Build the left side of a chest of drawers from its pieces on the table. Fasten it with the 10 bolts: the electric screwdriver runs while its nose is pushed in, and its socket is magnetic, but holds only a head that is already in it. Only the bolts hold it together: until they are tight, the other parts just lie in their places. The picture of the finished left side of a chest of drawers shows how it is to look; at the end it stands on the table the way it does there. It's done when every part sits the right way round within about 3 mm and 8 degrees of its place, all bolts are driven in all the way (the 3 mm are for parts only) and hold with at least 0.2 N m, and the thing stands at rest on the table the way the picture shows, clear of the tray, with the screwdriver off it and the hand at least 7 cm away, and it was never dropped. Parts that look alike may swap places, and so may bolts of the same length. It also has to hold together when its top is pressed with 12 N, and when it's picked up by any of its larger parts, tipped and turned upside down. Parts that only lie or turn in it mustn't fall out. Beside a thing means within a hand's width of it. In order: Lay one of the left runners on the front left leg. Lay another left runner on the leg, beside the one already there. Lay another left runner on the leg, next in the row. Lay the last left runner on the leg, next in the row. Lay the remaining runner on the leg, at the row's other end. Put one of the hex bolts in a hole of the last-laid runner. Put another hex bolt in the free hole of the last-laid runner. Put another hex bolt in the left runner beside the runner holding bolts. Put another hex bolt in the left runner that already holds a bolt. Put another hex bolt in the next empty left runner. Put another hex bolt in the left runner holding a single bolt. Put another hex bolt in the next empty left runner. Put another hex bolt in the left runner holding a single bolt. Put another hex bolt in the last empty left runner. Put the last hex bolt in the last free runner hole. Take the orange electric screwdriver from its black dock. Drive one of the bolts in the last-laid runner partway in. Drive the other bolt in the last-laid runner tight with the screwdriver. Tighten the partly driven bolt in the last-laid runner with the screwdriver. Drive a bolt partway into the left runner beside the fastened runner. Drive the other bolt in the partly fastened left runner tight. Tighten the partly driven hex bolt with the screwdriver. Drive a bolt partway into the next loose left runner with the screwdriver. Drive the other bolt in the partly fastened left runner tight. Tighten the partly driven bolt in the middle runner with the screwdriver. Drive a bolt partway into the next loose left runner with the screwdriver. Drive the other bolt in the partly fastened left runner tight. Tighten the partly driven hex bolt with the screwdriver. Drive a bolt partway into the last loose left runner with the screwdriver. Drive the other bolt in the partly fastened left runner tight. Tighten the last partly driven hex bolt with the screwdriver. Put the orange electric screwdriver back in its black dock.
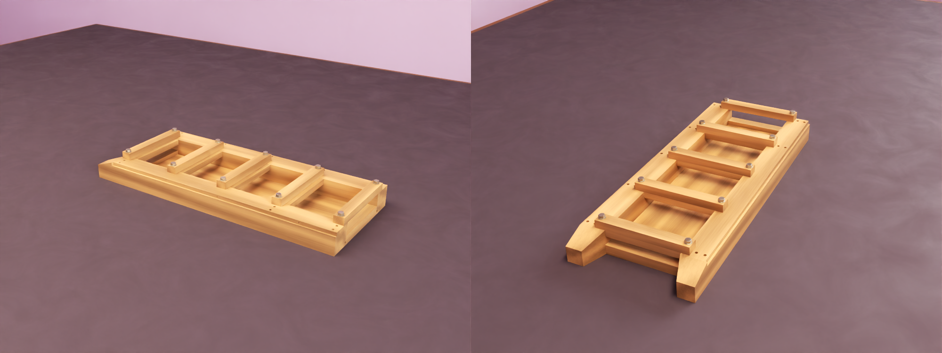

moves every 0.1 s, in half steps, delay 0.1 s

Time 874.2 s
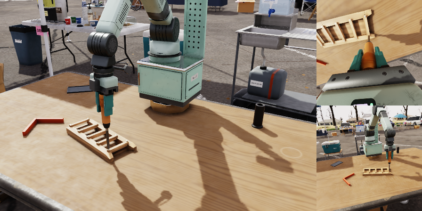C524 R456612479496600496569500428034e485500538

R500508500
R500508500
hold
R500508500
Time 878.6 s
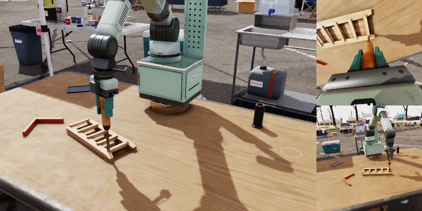C524 R456614479496600496569500428034e485501537

hold
R500510500
hold
hold
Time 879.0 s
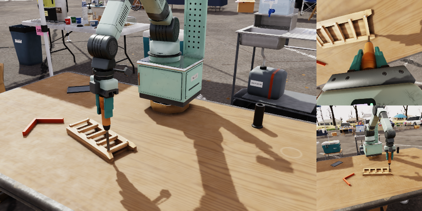C524 R456614479496600496569500428034e485501537

hold
R500508500
hold
hold
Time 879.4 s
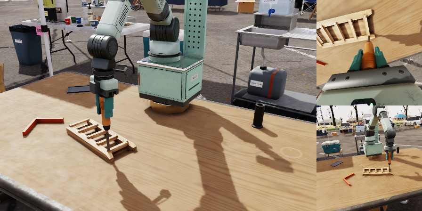C524 R456614479496600496570500428034e485501537

R500510500
hold
hold
R500508500
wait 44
R502506502498500502500
R508502506494500506500
R516498512488500512500
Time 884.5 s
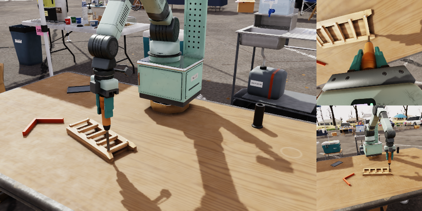C524 R456614479495600495569500428034e485501537

R524502522480500518500
R530504530476500524500
R534508532474500526500
R534512532476502524500
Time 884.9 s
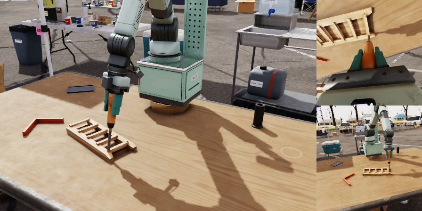C524 R462613484479596479570500428034e495494541

R534516532478500522500
R530516528482500518500
R520506518492500508500
R512496512
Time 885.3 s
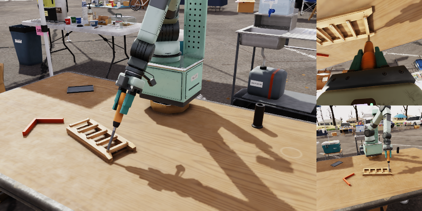C524 R467616490463585463570499428034e517494540

R504480506504500494500
R502470502508500490500
R504470500516500484500
R502476502522500478500
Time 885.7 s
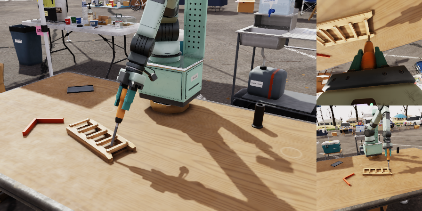C524 R469612492469589468569499428034e515491544

R500482502524500476500
R500486500524500476500
R500490498522500476500
R500494500520500478500
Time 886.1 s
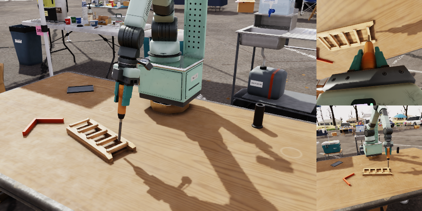C524 R469608492485598486569500428034e501488548

R500502500516500484500
R502506500510500490500
hold
R500500498500500498500
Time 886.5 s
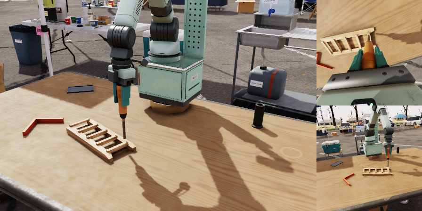C524 R469609492496600496569500428034e494490546

hold
hold
Re520502492
hold
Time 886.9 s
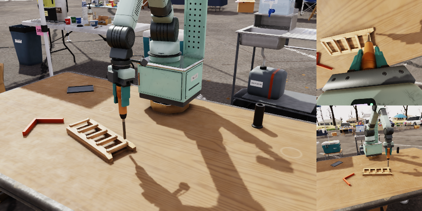C524 R469609492496600496569499428034e493491546

hold
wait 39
R498498500
R498498498
R496498498
